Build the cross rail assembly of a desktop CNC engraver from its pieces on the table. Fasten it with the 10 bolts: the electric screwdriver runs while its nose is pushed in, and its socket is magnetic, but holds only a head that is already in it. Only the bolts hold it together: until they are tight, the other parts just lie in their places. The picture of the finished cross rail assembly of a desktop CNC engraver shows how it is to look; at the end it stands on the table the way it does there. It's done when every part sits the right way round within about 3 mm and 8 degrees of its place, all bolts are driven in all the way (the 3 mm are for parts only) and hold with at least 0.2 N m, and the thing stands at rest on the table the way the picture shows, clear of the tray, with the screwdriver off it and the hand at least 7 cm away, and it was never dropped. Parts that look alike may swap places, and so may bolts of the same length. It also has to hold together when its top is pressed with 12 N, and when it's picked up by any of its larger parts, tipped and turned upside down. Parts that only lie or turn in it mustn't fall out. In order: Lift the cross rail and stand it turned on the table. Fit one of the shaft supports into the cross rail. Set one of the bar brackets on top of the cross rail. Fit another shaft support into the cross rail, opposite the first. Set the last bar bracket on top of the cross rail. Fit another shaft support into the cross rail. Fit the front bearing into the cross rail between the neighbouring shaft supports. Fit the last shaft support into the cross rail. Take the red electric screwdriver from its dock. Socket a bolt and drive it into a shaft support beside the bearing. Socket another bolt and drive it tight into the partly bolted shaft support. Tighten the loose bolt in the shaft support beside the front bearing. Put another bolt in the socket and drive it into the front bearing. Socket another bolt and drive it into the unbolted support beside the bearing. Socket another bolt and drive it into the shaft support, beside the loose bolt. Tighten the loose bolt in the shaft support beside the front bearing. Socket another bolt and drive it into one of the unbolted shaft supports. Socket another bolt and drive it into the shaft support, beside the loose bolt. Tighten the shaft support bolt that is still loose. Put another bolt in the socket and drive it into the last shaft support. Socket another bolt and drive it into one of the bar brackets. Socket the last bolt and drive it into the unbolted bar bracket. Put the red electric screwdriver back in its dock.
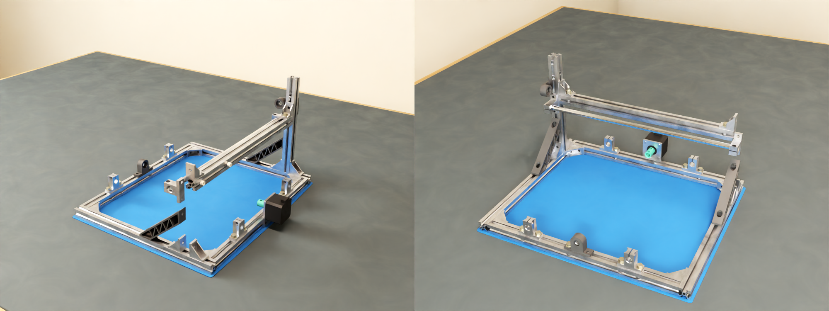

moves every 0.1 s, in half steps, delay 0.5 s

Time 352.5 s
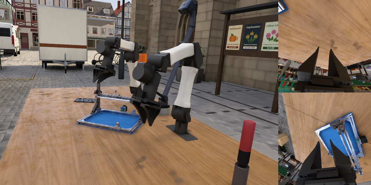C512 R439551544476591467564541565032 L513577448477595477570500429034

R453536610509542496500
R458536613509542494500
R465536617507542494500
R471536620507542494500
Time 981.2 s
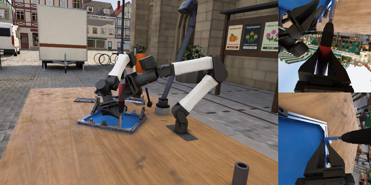C512 R485587499531557424485424437013 L480563493410543500500500400031

hold
hold
hold
hold
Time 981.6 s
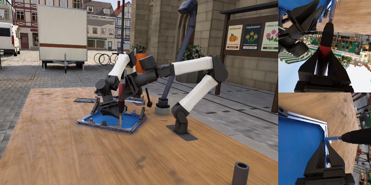C512 R485587499531557424485424437013 L480563493410543500500500400031

L494474501500500512500
L491446504498500523500
L489432504498500529500
L488430502498500529500
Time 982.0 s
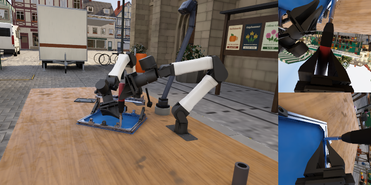C512 R485587499531557424485424437013 L480563493410543500500500400031

L488436500
hold
hold
hold
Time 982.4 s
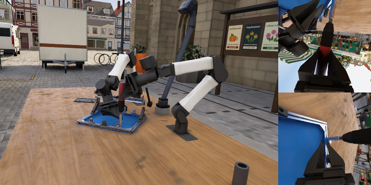C512 R485587499531557424485424437013 L480561493408540501499500400031

hold
hold
hold
hold
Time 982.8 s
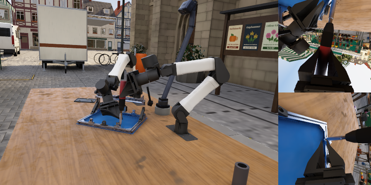C512 R485587499531557424485424437013 L481560493408539501499500400031

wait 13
L486442501499500525500
hold
L486444501
hold
hold
hold
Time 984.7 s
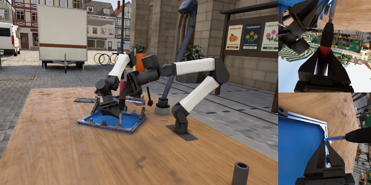C512 R485587499531557424485424437013 L481559493408539501499500400031

hold
hold
hold
hold
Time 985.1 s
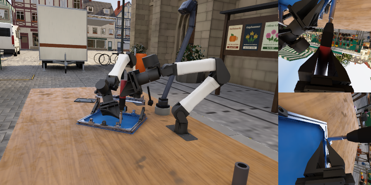C512 R485587499531557424485424437013 L481559493407538501499500400031

hold
hold
hold
hold
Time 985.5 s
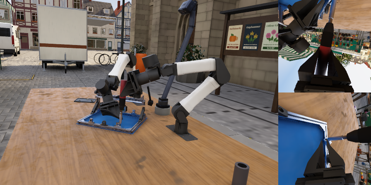C512 R485587499531557424485424437013 L481559493407538501499500400031

hold
hold
hold
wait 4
L485448497
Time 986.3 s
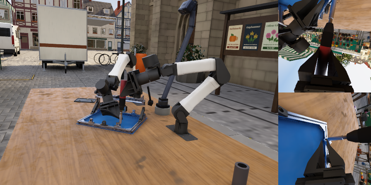C512 R485587499531557424485424437013 L481559493407538501499500400031

L485448485498494523500
L487448476498492523500
L485448477
hold
L484450493498498521500
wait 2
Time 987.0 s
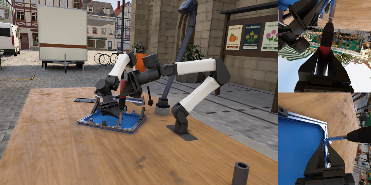C512 R485587499531557424485424437013 L481559492407537500500500400031

hold
hold
hold
hold
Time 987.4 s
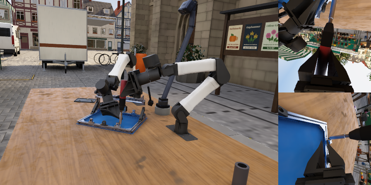C512 R485587499531557424485424437013 L482558490407537497503500400031

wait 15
L483450497
L477452498
L475458499
L475466499498500519500
L475472499499500516500
L476474501
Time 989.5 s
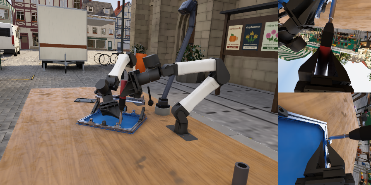C512 R485587499531557424485424437013 L482558490407537497503500400031

L478478500
L482488502500502512500
L487500505501502506500
L493514507504502499500
L497524507503502495500
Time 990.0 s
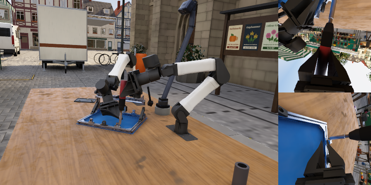C512 R485587499531557424485424437013 L481559490407537497503500400031

L497524507
hold
hold
hold
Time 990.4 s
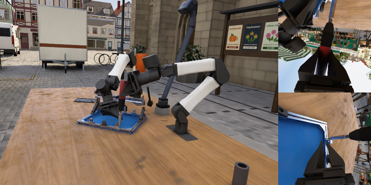C512 R485587499531557424485424437013 L481559490407537496504499400031

hold
hold
hold
hold
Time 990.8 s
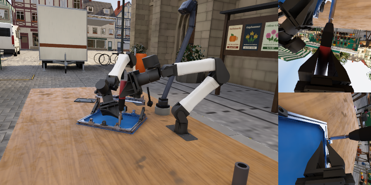C512 R485587499531557424485424437013 L481559490407537496504498400031

hold
hold
hold
hold
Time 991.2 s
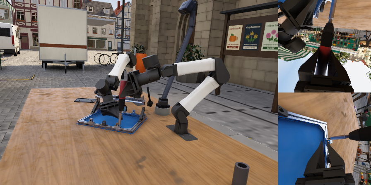C512 R485587499531557424485424437013 L481559490407537496504498400031

hold
hold
hold
hold
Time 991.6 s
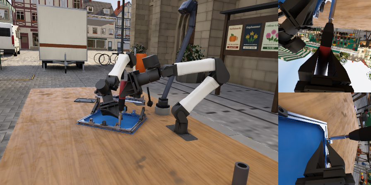C512 R485587499531557424485424437013 L481559490407537496504498400031

hold
hold
hold
hold
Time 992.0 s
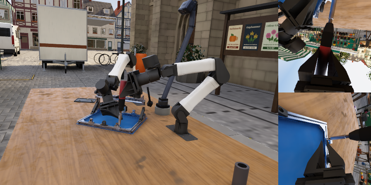C512 R485587499531557424485424437013 L481559490407537496504498400031

hold
L495502505502502502500
L486470501500502512500
L482460502499502516500
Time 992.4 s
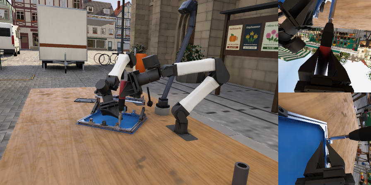C512 R485587499531557424485424437013 L481559490407537496504498400031

L482464504
L482468502
hold
L482468504501502514500
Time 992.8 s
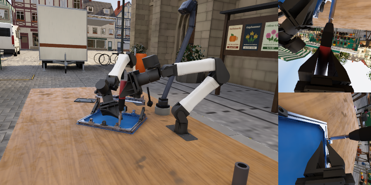C512 R485587499531557424485424437013 L481559489407537496504498400031

hold
hold
hold
hold
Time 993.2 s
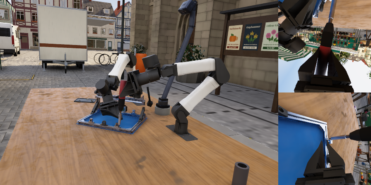C512 R485587499531557424485424437013 L481559489407537496504498400031

hold
hold
hold
hold
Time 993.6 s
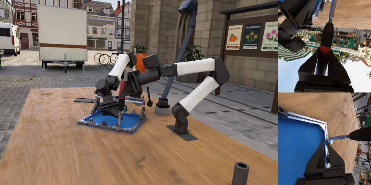C512 R485587499531557424485424437013 L481559489407537496504498400031

hold
hold
hold
hold
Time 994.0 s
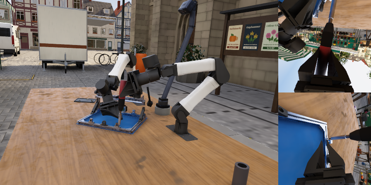C512 R485587499531557424485424437013 L481559489407537496504498400031

hold
hold
hold
hold
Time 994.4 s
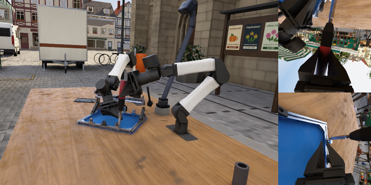C512 R485587499531557424485424437013 L481559489407537496504498400031

hold
hold
hold
hold
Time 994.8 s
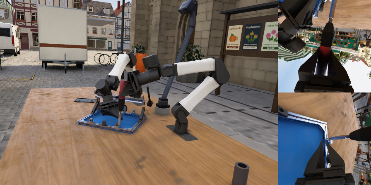C512 R485587499531557424485424437013 L481559489407537496504498400031

hold
hold
hold
hold
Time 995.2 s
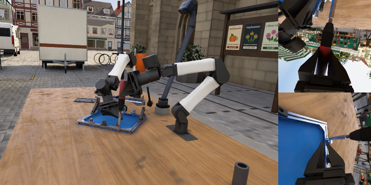C512 R485587499531557424485424437013 L481559489407537496504498400031

hold
hold
hold
hold
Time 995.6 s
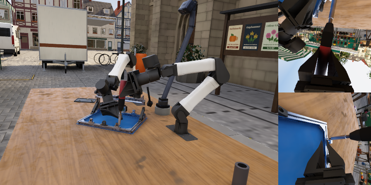C512 R485587499531557424485424437013 L481559489407537496504498400031

hold
hold
hold
hold
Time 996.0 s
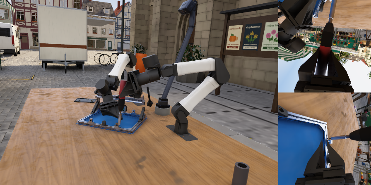C512 R485587499531557424485424437013 L481559489407537496504498400031

hold
hold
hold
hold
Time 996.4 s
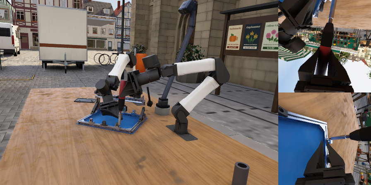C512 R485587499531557424485424437013 L481559489407537496504498400031

hold
hold
hold
hold
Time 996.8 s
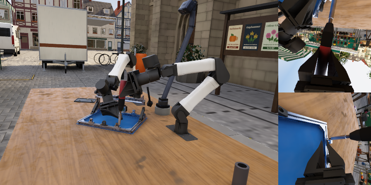C512 R485587499531557424485424437013 L481559489407537496504498400031

hold
hold
hold
hold
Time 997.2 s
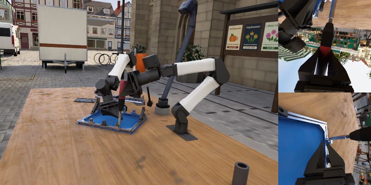C512 R485587499531557424485424437013 L481559489407537496504498400031

hold
hold
hold
hold
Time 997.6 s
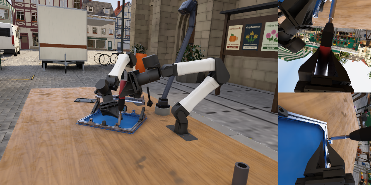C512 R485587499531557424485424437013 L481559489407537496504498400031

R502496498
R501488496498500502500
R503484493499502504500
R506484491504506507500
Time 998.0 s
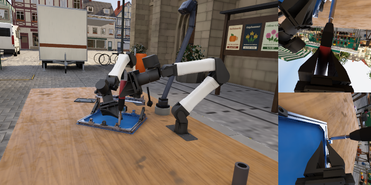C512 R485587499531557424485424437013 L481559489407537496504498400031

R512482487508510511500
R516478487512512518500
R518476488515516523500
R516474491516518529500
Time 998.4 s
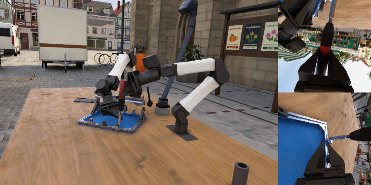C512 R485587499531557424485424437013 L481559489407537496504498400031

R516476497517520531500
R513476502517520531500
R510474508517518531500
R508468511515518532500
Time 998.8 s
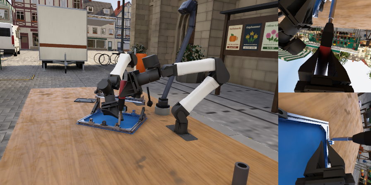C512 R487588498523565427487428432013 L481559489407537496504498400031

R508464511510516531500
R506466507506514527500
R503470504502510520500
R502474500
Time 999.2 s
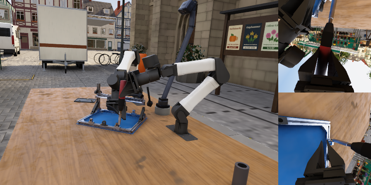C512 R490587498502575434491435425013 L481559489407537496504498400031

R502476498
R502476498496502503500
hold
hold
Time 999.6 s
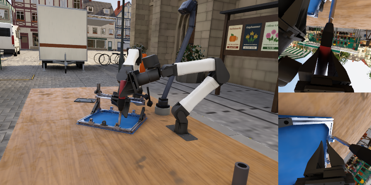C512 R491585501484579441495440420013 L481559489407537496504498400031

R501478496
hold
hold
hold
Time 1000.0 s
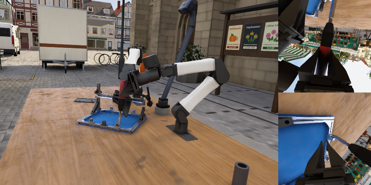C512 R491585501480579442496441420013 L481559489407537496504498400031

hold
hold
hold
hold
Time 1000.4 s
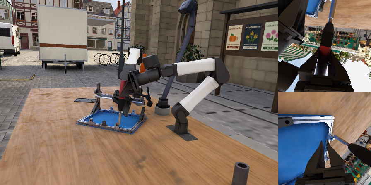C512 R491585501480579442496441420013 L481559489407537496504498400031

hold
hold
hold
hold
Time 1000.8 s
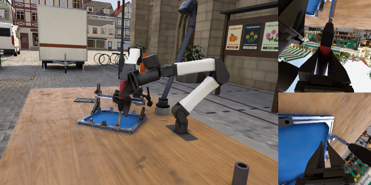C512 R491585501480579442496441420013 L481559489407537496504498400031

hold
hold
hold
hold
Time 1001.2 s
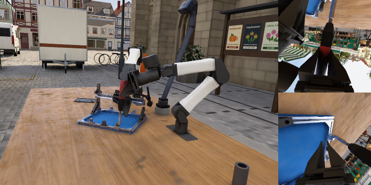C512 R491585501480579442496441420013 L481559489407537496504498400031

hold
hold
R501482496 L482464504
R500490498498500500500 L486452503504500518500
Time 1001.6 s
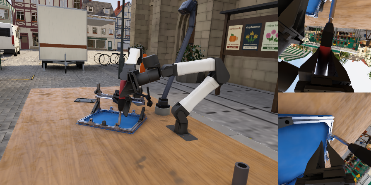C512 R491585501480579442496441420013 L481559489407537496504498400031

R500496498500500500500 L488444502506498519500
L489442504
hold
R500496498
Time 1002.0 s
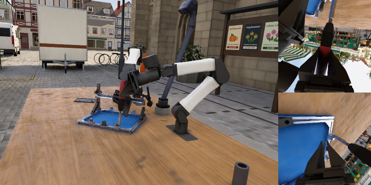C512 R491585501480579442496441420013 L481559489407537496504498400031

hold
hold
hold
hold
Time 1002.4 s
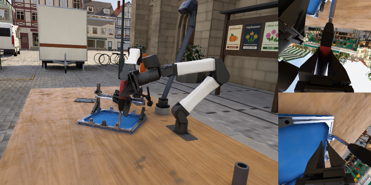C512 R491585501480579443496441420013 L481559490407537495505500400031

hold
hold
hold
hold
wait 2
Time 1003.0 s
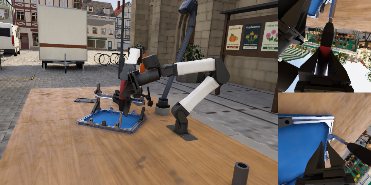C512 R490585501480579443496441420013 L481559490408538495505500400031

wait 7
L482436502501500524500
L482434502
L482432500499500527500
hold
hold
hold
hold
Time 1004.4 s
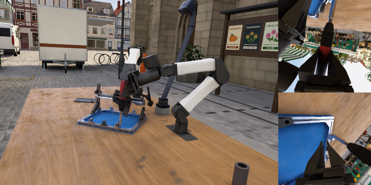C512 R490585501480579442496441420013 L481559490408538495505501400031

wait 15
L482438500
L482448500498500521500
L480460502499502516500
L478466500499500515500
L476470501
hold
hold
hold
